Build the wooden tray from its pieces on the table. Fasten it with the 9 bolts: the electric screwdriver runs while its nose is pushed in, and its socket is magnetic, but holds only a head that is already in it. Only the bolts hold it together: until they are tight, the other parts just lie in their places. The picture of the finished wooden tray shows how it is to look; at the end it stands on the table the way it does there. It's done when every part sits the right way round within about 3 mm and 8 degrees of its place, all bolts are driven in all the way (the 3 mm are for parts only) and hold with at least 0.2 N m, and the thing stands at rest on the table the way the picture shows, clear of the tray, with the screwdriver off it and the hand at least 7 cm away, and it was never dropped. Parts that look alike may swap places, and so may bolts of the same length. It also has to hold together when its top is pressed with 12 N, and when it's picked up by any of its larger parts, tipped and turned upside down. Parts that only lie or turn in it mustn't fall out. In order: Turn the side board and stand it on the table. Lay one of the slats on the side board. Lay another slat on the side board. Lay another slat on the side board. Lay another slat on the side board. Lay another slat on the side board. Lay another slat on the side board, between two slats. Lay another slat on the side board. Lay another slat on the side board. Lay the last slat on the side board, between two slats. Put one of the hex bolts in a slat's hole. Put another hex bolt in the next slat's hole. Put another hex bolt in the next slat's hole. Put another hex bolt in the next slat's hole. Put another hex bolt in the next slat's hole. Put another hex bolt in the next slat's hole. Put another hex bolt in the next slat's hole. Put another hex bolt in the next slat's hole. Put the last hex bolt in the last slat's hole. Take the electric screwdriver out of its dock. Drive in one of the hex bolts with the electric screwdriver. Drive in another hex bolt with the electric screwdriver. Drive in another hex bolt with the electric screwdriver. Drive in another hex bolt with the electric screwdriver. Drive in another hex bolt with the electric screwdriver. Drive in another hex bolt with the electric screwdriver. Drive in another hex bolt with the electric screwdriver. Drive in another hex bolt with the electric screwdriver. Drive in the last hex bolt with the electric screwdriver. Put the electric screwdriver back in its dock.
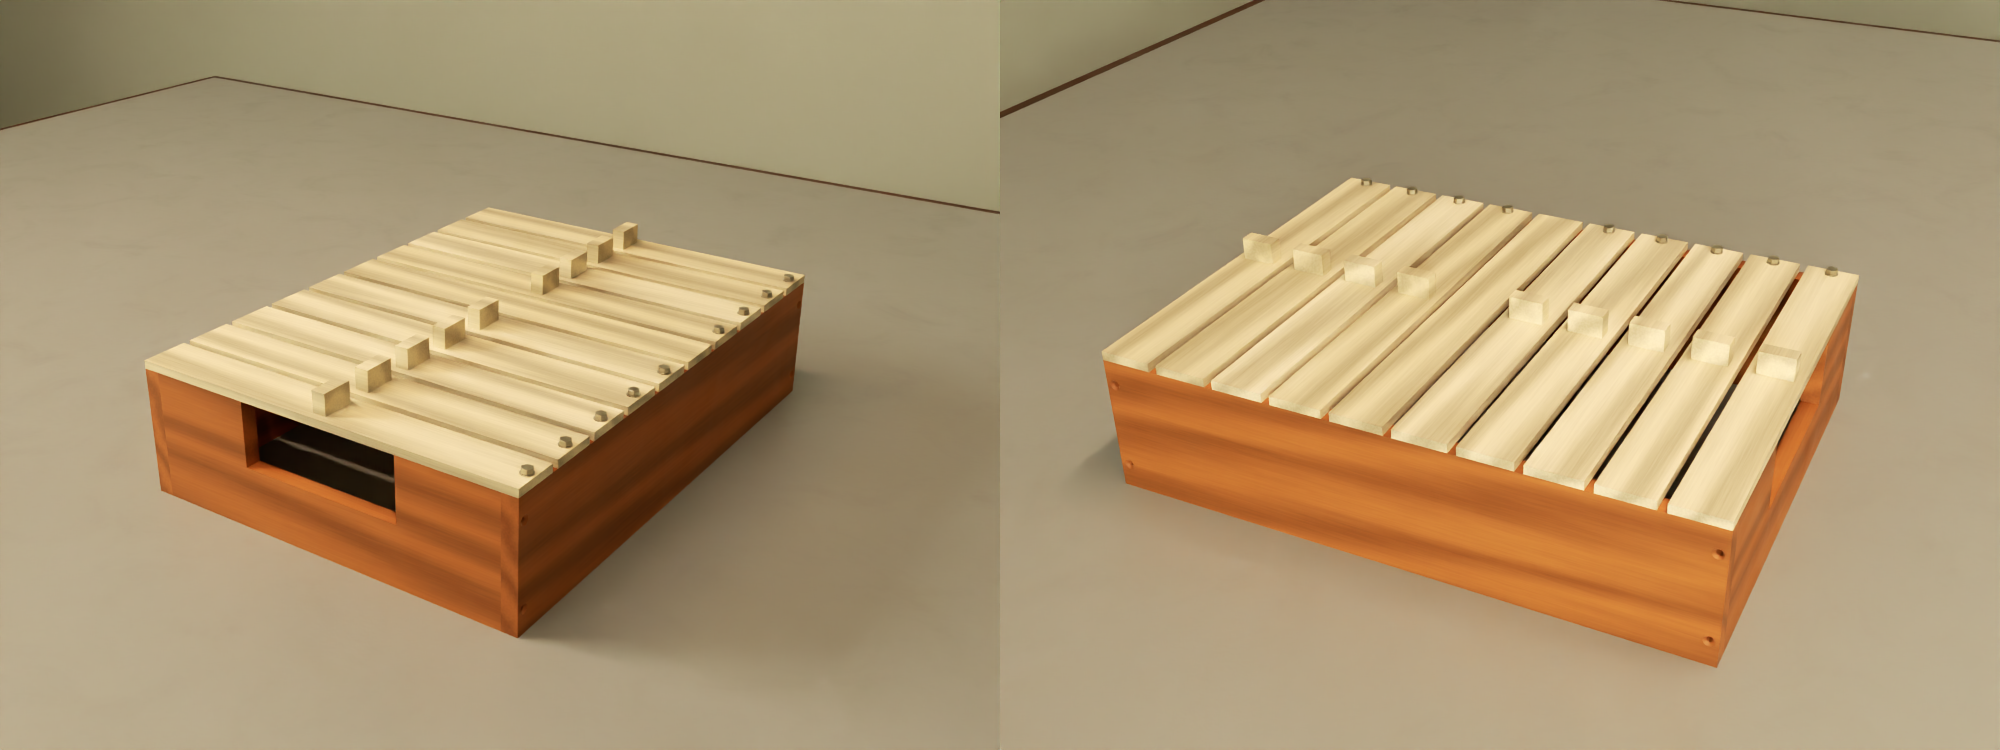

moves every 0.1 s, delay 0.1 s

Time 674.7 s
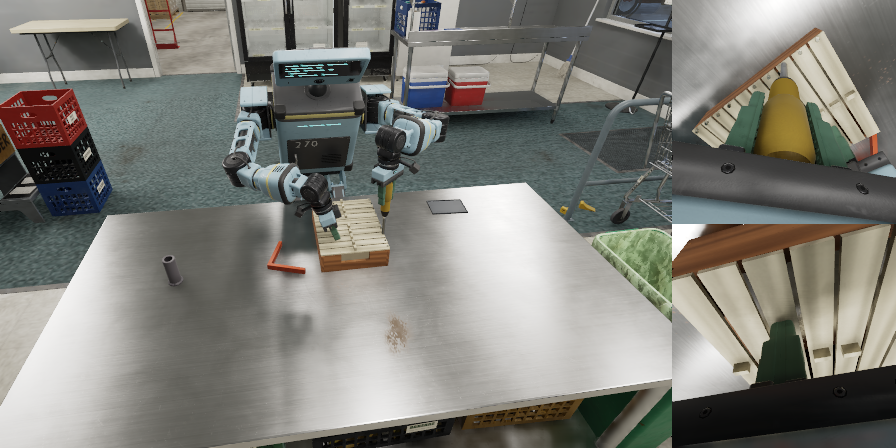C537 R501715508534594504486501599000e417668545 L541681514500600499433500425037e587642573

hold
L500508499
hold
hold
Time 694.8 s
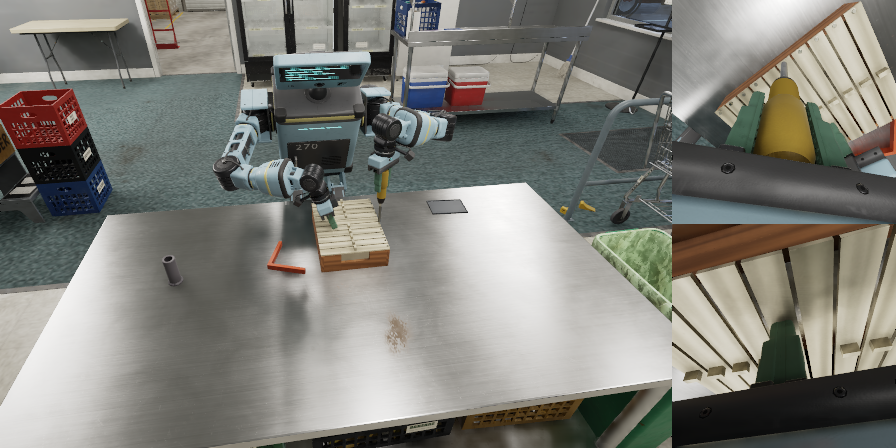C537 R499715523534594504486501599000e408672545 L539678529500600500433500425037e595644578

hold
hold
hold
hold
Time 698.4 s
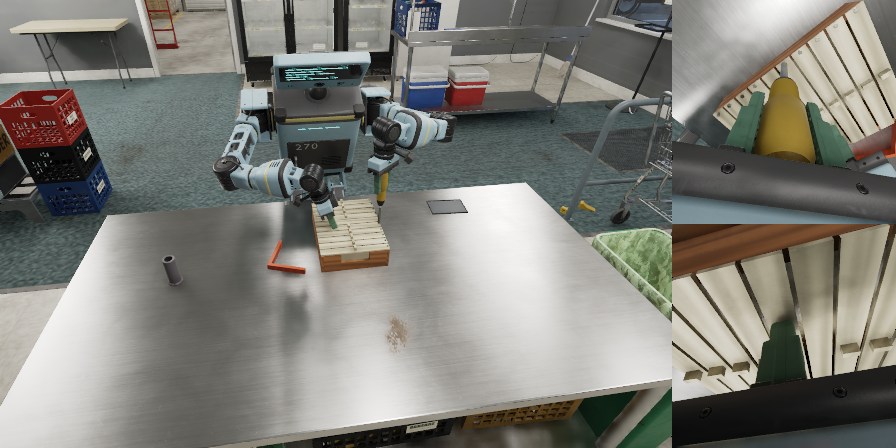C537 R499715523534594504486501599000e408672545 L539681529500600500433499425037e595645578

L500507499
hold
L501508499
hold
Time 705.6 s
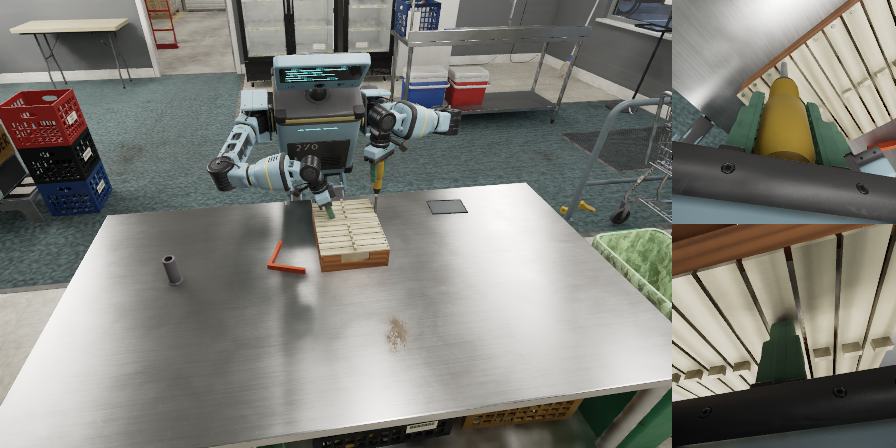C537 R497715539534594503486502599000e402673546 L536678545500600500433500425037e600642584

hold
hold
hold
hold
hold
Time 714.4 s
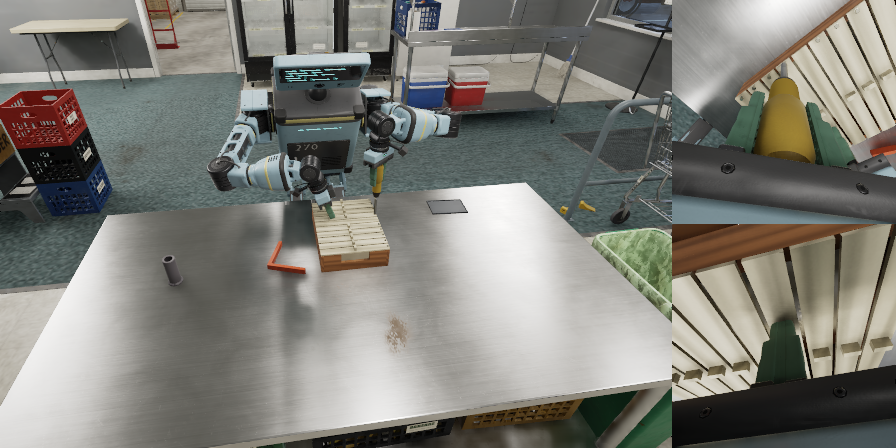C537 R497715539534594503486502599000e402673546 L536682545500600500433500425037e601644584

hold
L502508499
hold
hold
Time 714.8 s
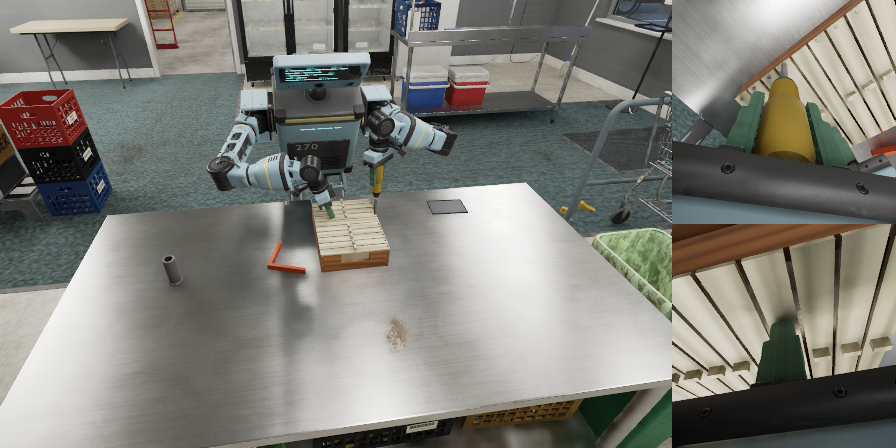C537 R497715539534594504486501599000e402673546 L536682545500600500433500426037e597659580

hold
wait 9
L501504499
L501500499e502493501
L500491501e503483502
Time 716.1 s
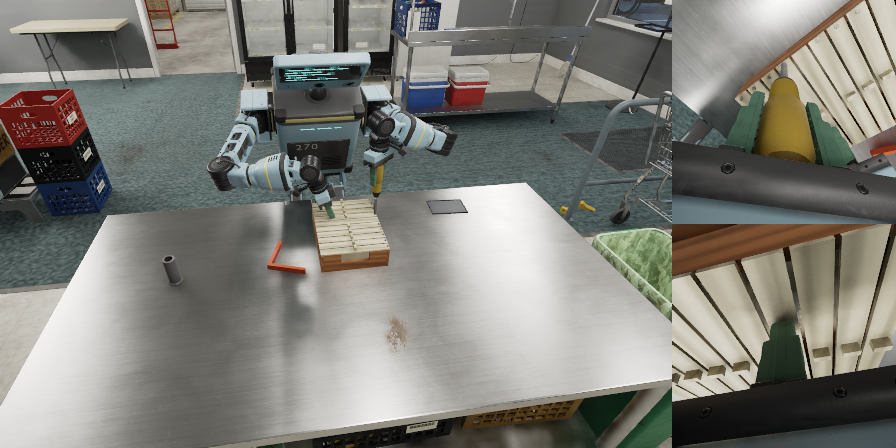C537 R497715539534594504486501599000e402673546 L536682545500600500433500426037e598657580

L500484503e503478503
R500500500 L499486512e505478506
R501497501 L497494520e508482509
R500496507500501500500 L497500518e507488508
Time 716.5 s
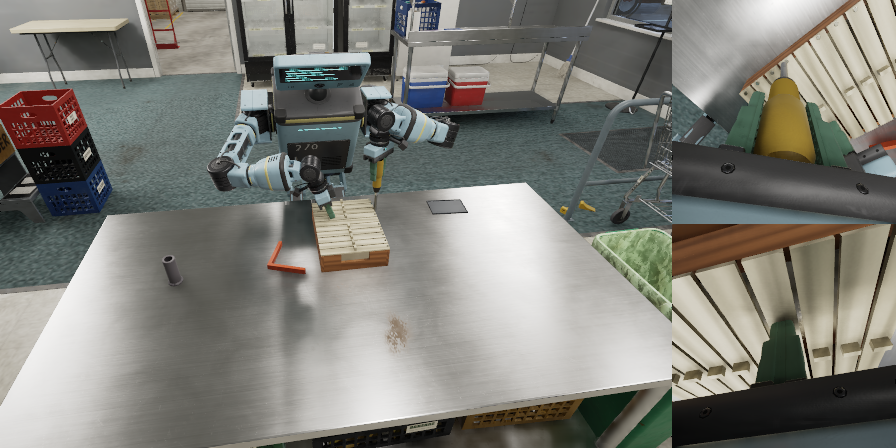C537 R497714539534594504486501599000e403672546 L536677548500600500433500425037e600649582

R498498514e496503500 L498502510500500500500
R496500517 L499502504e502496502
R496501517
R499501511
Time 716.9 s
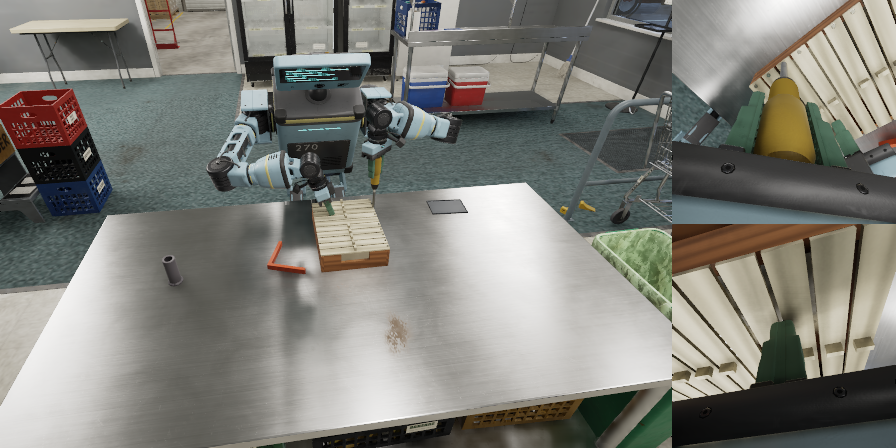C537 R496714545534594504487501599000e401674546 L535678552501600500433500426037e601647584

R500507504
R500506501
R500504500
L500499500
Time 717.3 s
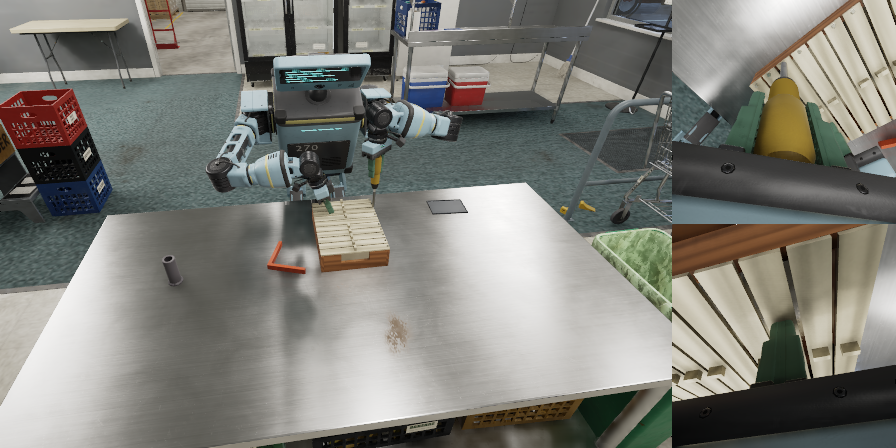C537 R496715547534594503487501599000e401674546 L535678552500600500433500426037e601647584

hold
hold
hold
hold
hold
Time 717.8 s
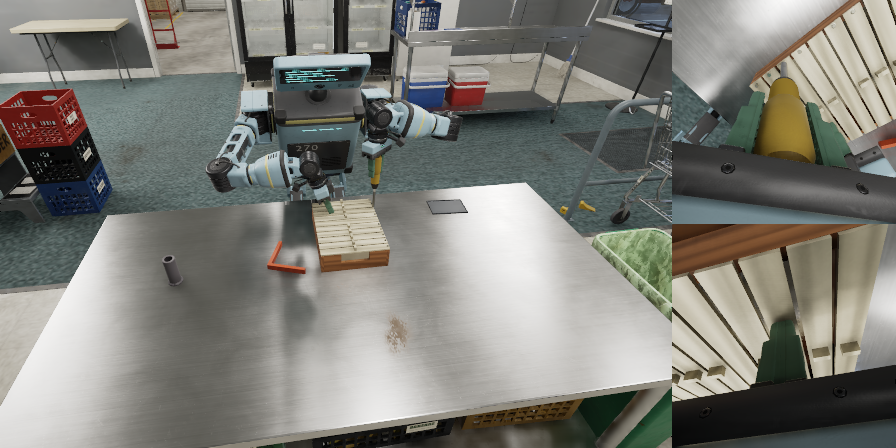C537 R496715547534594503487501599000e401674546 L535678553500600500433500426037e601647584

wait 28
L500500499
L499502499
L499505500
L500506500
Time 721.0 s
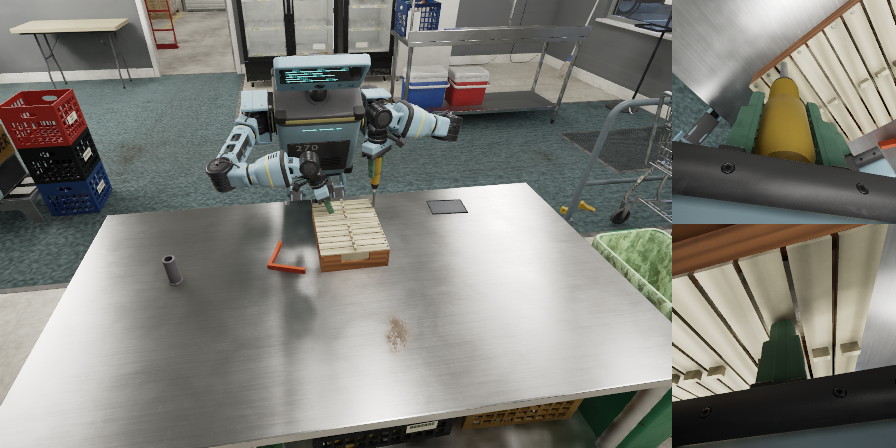C537 R496715547534594503487501599000e401674546 L535679552500600500433500426037e601647584

L500506500
L500507500
hold
L500505500
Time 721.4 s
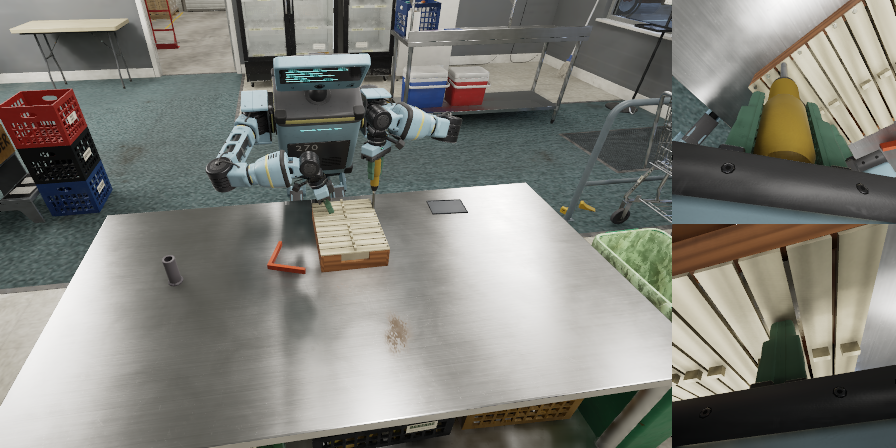C537 R496715547534594503487501599000e401674546 L535680553501600499433500425037e601648584

L500505499
L500505499
L500506500
hold
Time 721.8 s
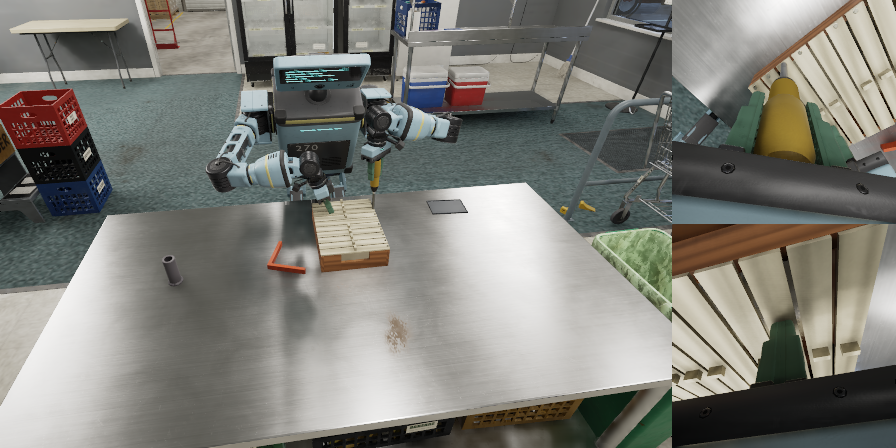C537 R496715547534594503487501599000e401674546 L535681553501600500433500425037e601648584

hold
L500506499
hold
L500507499
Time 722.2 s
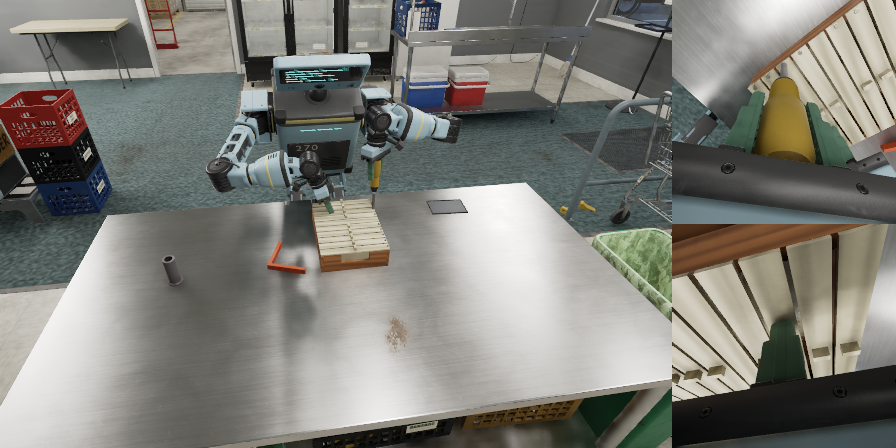C537 R496715547534594503487502599000e401674546 L535681553501600500433500425037e601649584

hold
hold
hold
hold
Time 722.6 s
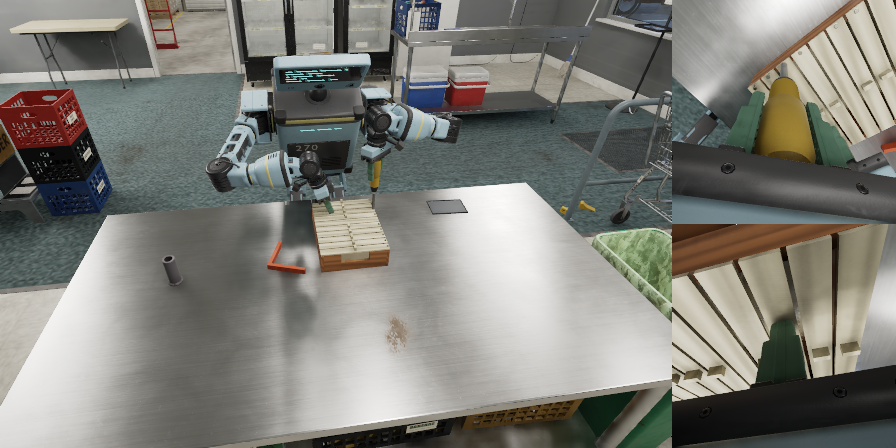C537 R496715547534594503487502599000e401674546 L535681553501600500433500425037e601649584

hold
hold
L500507500
hold
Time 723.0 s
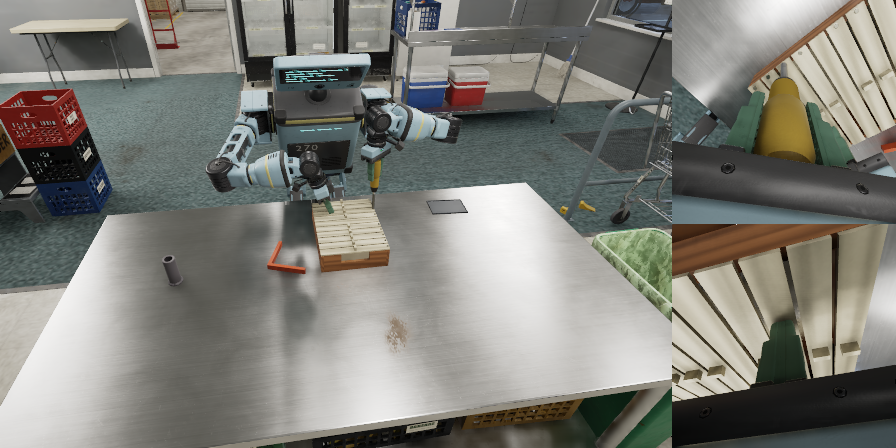C537 R496715547534594503487502599000e401674546 L535681553501600500433500425037e601649584

hold
hold
L501507499
hold
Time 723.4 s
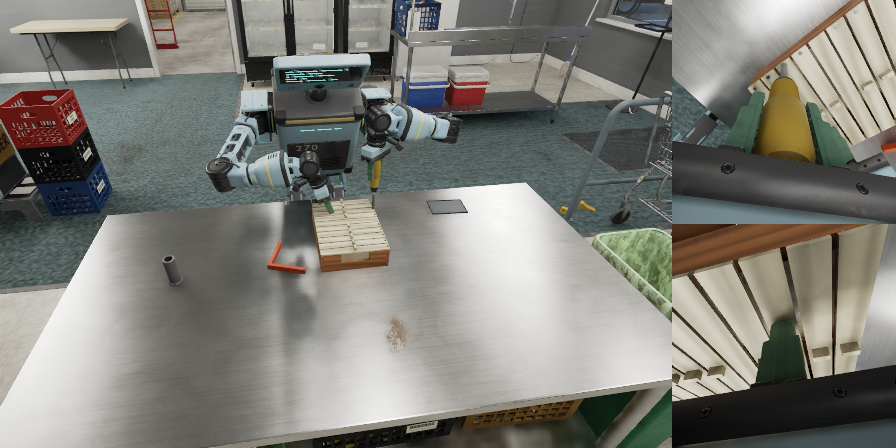C537 R496715547534594503487502599000e401674546 L535681553501600500433500425037e602649584

hold
hold
hold
hold
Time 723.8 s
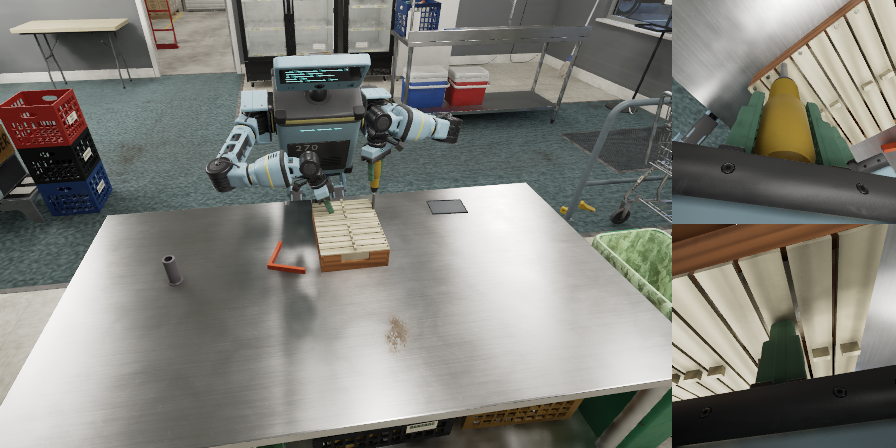C537 R496715547534594503487502599000e401674546 L535682553500600500433500425037e602649584

L500507499
hold
hold
hold
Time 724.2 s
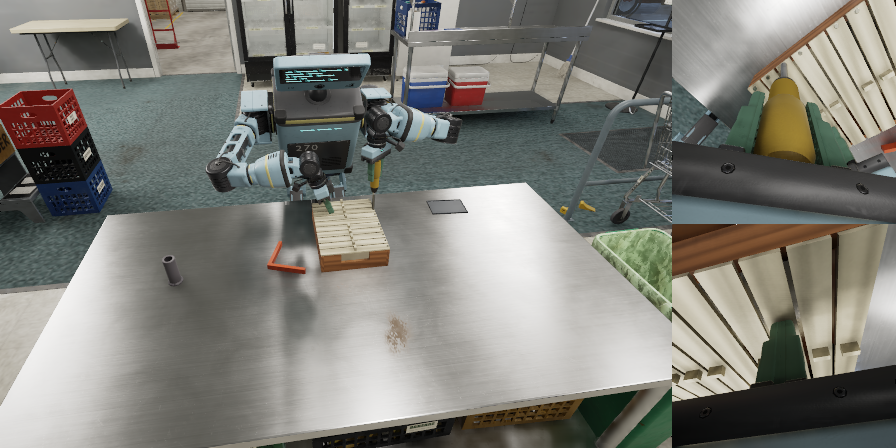C537 R496715547534594503487502599000e401674546 L535682553501600500433500425037e602649584

hold
hold
L500507500
hold
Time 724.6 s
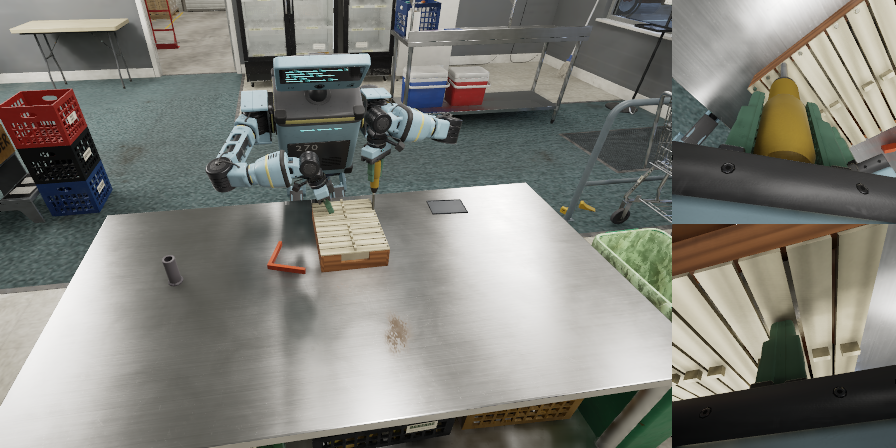C537 R496715547534594503487502599000e401674546 L535682553501600500433500425037e602649584

hold
hold
hold
hold
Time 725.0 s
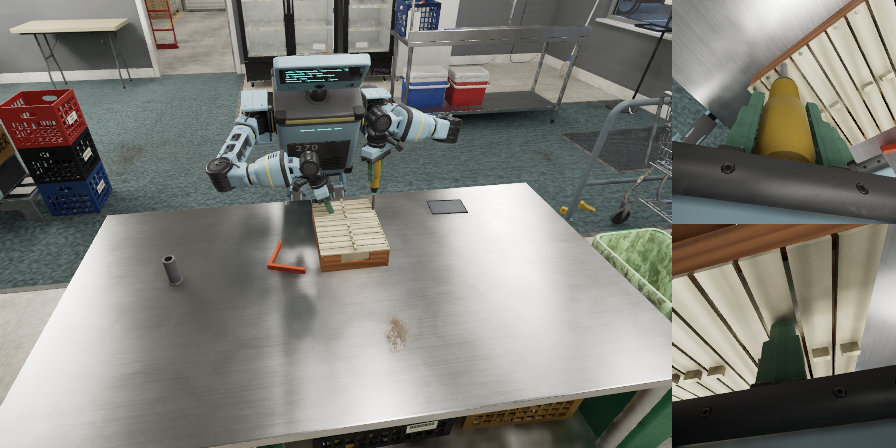C537 R496715547534594503487502599000e401674546 L535682553501600500434500425037e602649584

hold
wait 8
Le487551488
hold
hold
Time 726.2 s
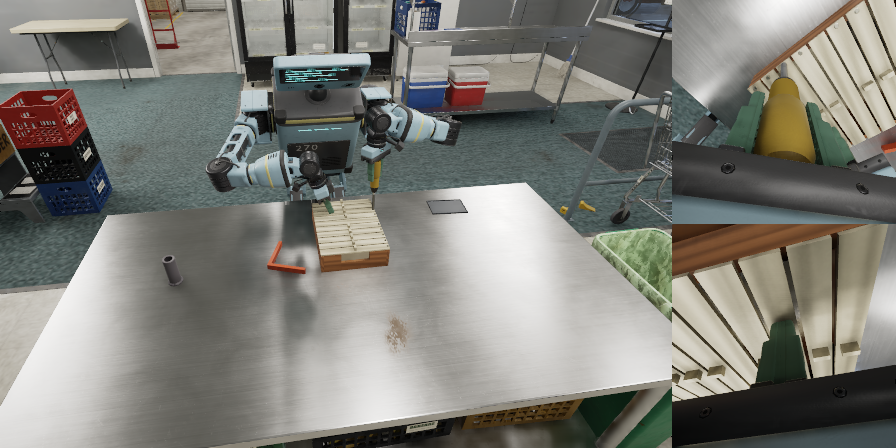C537 R496715547534594503487502599000e401674547 L535682553501600499433500426037e598660581

hold
hold
hold
hold
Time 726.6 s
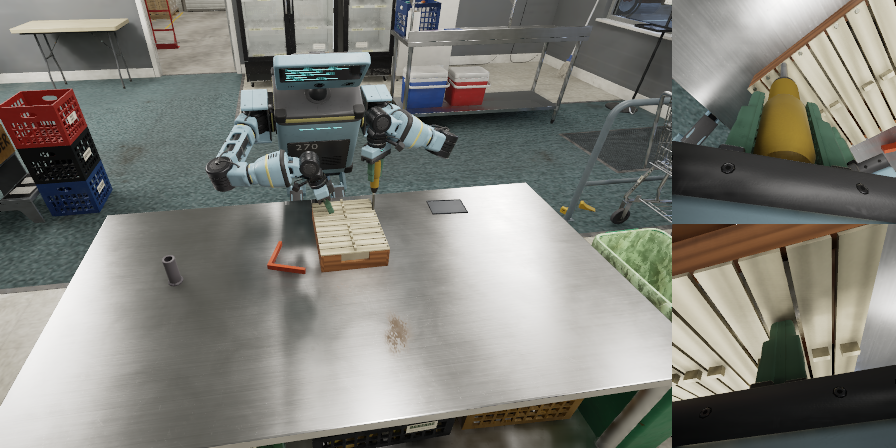C537 R496715547534594503487502599000e401674547 L535682553501600499433500425037e598661581

hold
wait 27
L500504499
L500501499e502494501
L500493501e504484502
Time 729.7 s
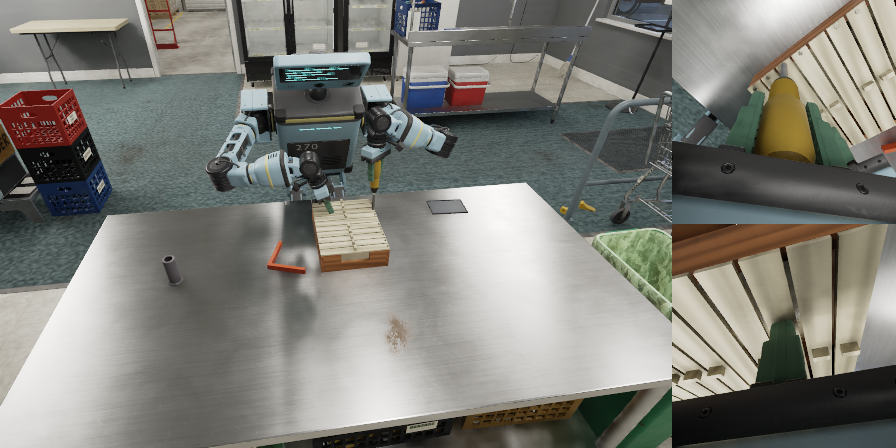C537 R496715547534594503487501599000e401674547 L535682553501600500433500426037e598660581

L500484503e504478503
R500501500 L499486512e505478505
R500497500e500497500 L498493519e508480508
R498496506 L498499518e507487508
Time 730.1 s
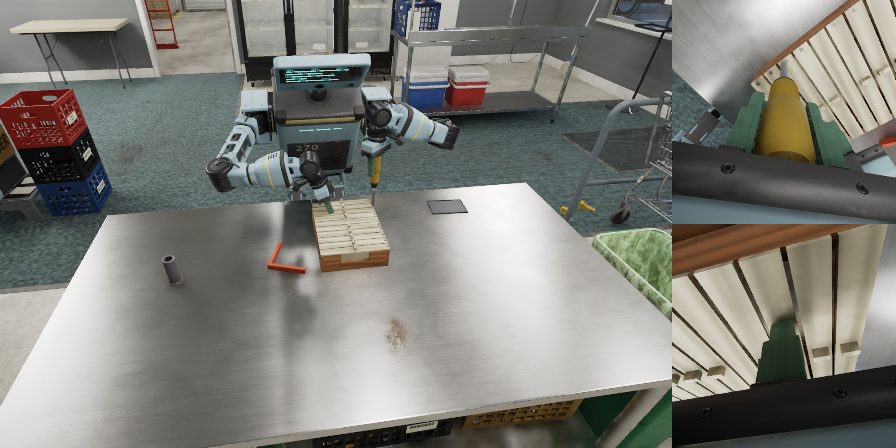C537 R496715547534594504487501599000e401674546 L535677556501600500433500426037e601651583

R498497513 L498500511e504490506
R497501518e498502501 L499503505
R498500516 Le501498501
R498505511 L500500501
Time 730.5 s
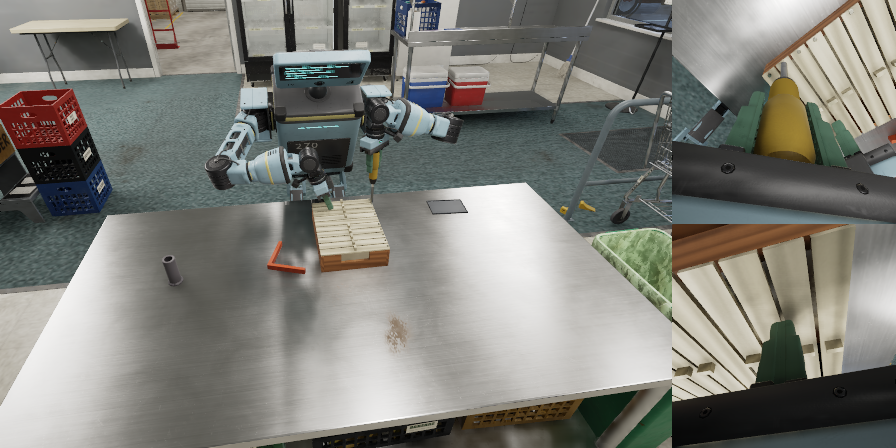C537 R495714553534594504487501599000e400674547 L534678560500600500433500425037e602650584

R500505503
R499507502
R500503500
hold
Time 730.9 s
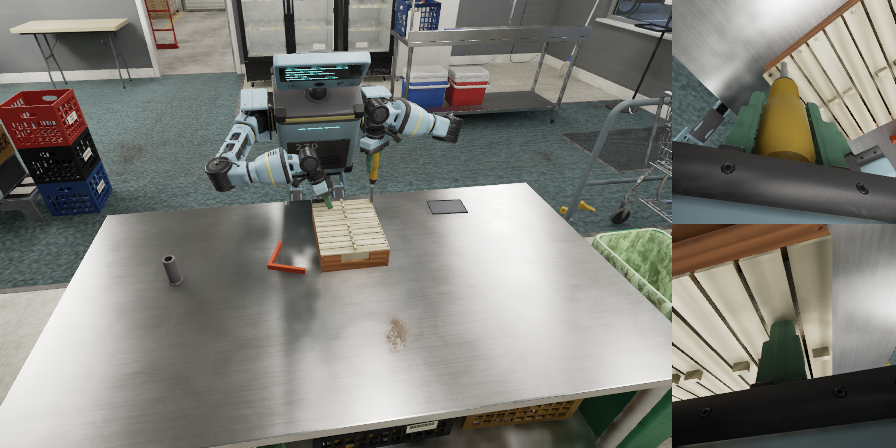C537 R495715554534594503487501599000e400674547 L534678560500600500433500426037e602649585

hold
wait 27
L500500500
L500503500
L500505499
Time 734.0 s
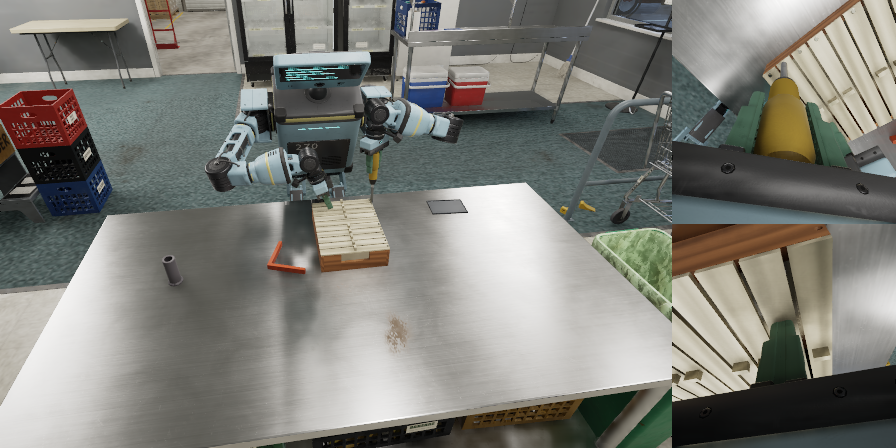C537 R495715554534594503487501599000e400674547 L534678560500600500433500426037e602649585

L500506499
L500506500
L500506500
hold
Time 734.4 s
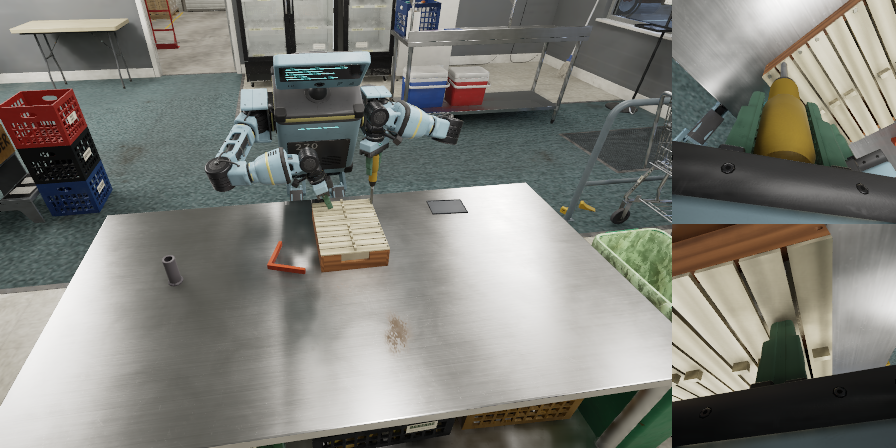C537 R495715554534594503487501599000e400674547 L534680560501600500433500425037e603650585

L500504499
L501505500
L501505500
L501505500
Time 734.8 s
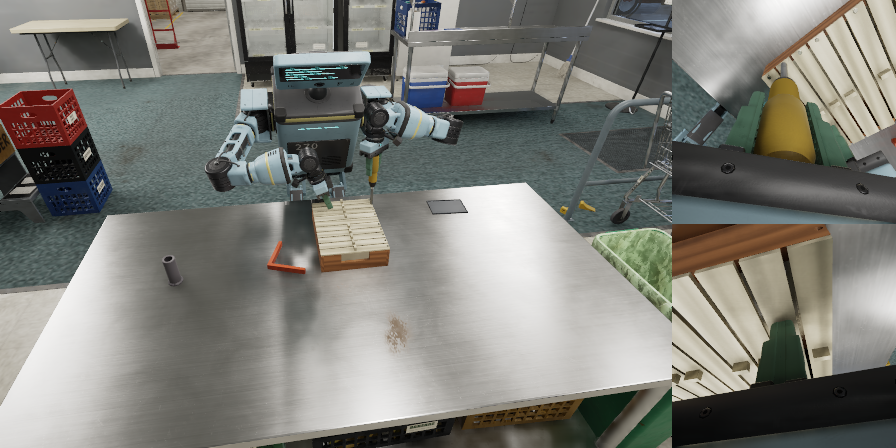C537 R495715554534594503487501599000e400674547 L534681560500600499433500426037e603650585

hold
L500505500
L500506500500500499500
hold
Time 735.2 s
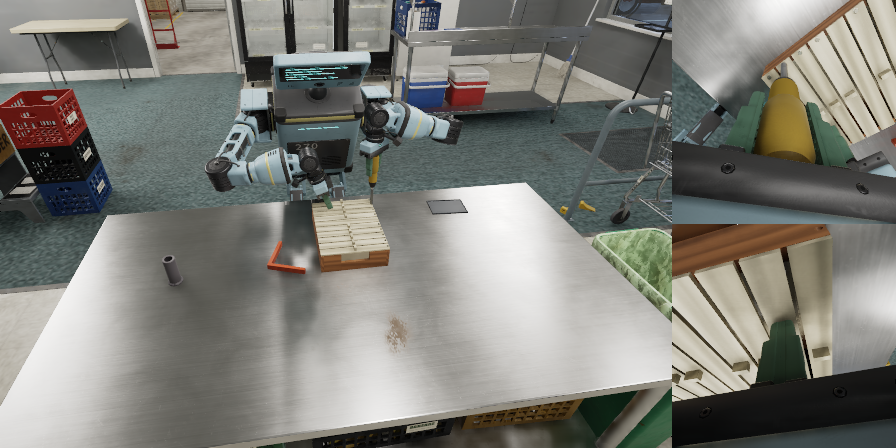C537 R495715555534594503487501599000e400674547 L534681561501600499433500426037e603650585

L501506499
hold
hold
hold
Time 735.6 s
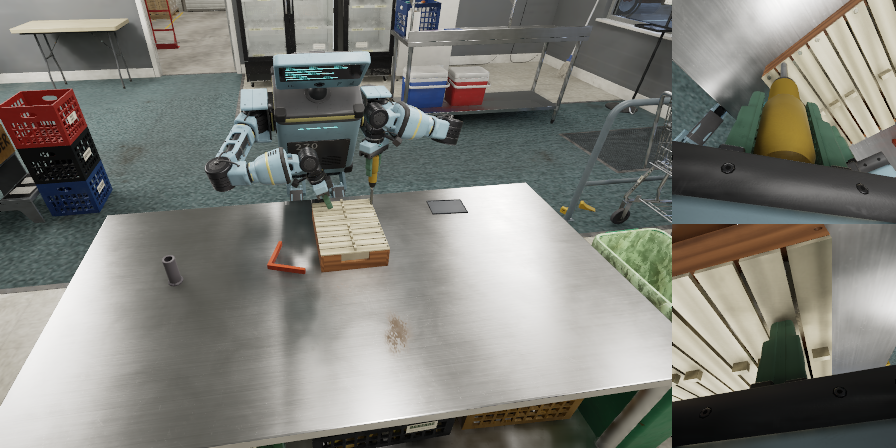C537 R495715555534594503487501599000e400674547 L534681560501600499433500426037e603651585

L501506500
hold
L501506499
L501506499
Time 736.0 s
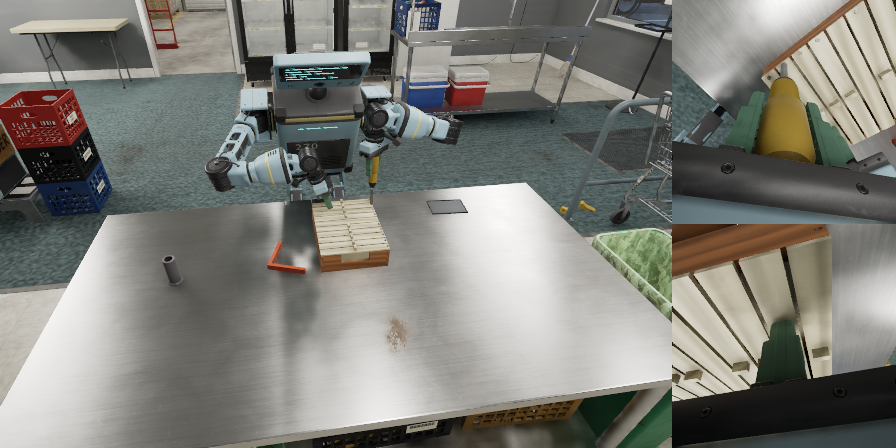C537 R495715555534594503487501599000e400674547 L534681560501600499433500426037e603651585

hold
hold
L501507500
hold
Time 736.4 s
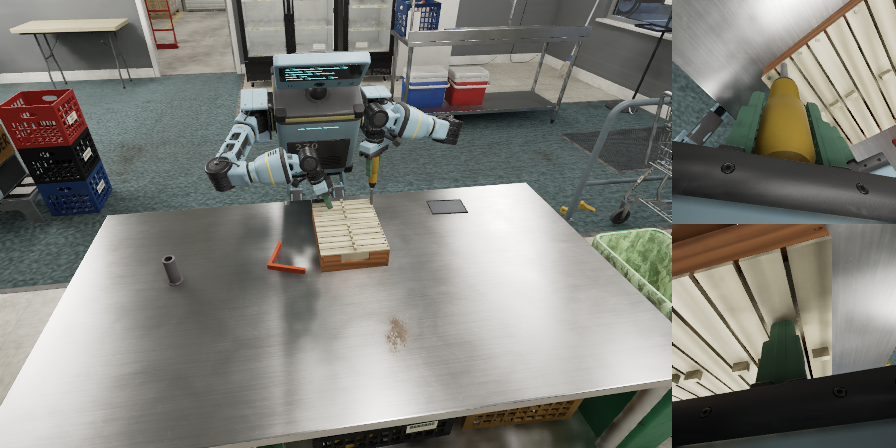C537 R495715555534594503487501599000e400674547 L534681560501600499433500426037e603651585

L501506499
hold
hold
hold
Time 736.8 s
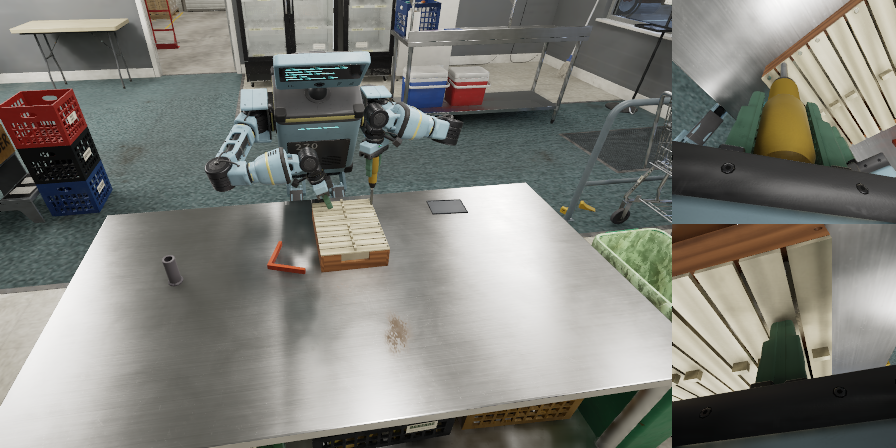C537 R495715555534594503487501599000e400674547 L534681560501600500433500426037e603651585

L501506500
hold
hold
L501506499
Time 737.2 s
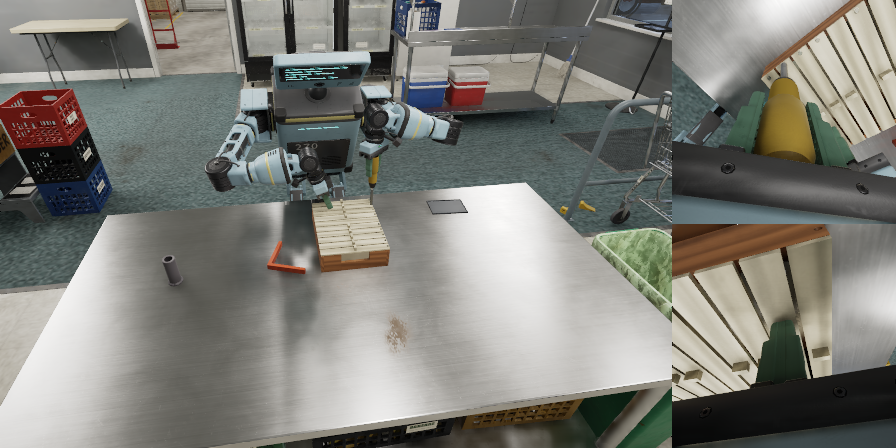C537 R495715555534594503487501599000e400674547 L534682560501600499433500426037e603651585

hold
L501507499
hold
L501506500
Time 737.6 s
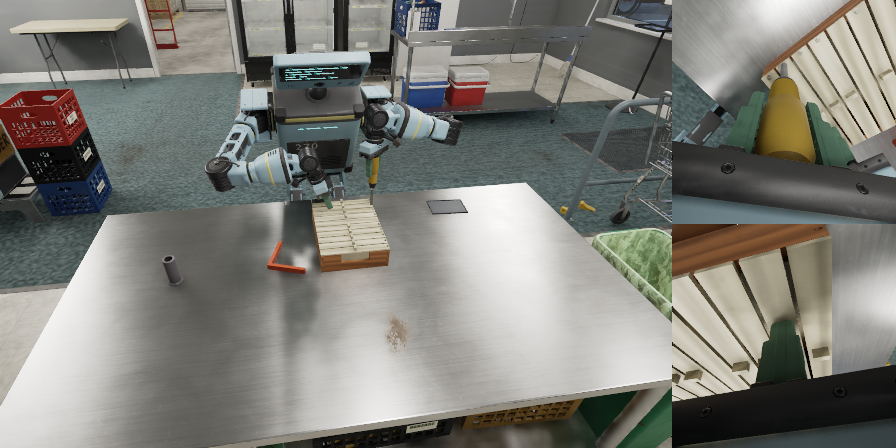C537 R495715555534594503487501599000e400674547 L534682560501600499433500426037e603651585

hold
hold
L501506499
hold
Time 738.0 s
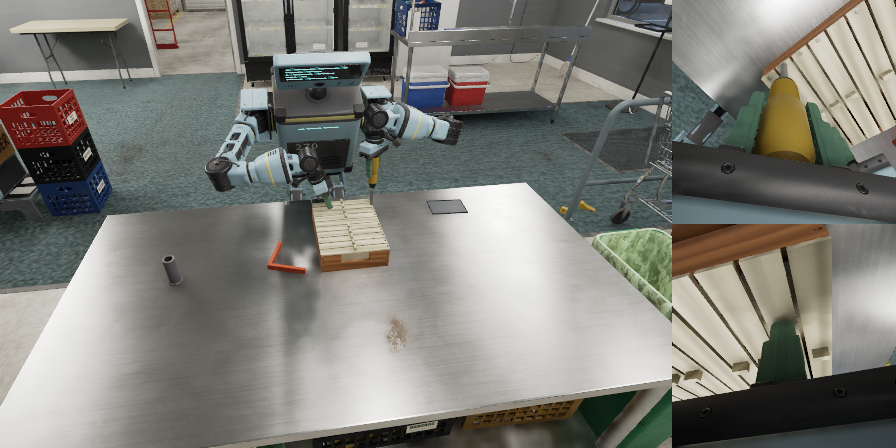C537 R495715555534594503487501599000e400674547 L534682560501600499433500426037e603651585

hold
hold
hold
L501507500
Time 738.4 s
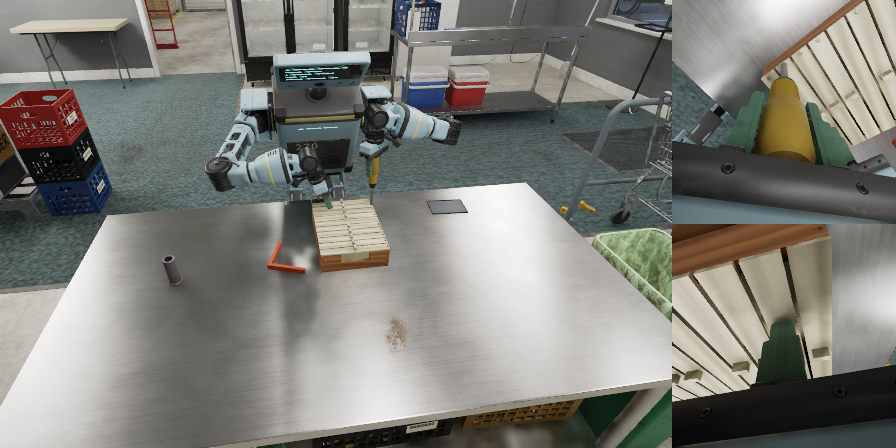C537 R495715555534594503487501599000e400674547 L534682560501600499433500425037e603651585

hold
L501506500
hold
hold
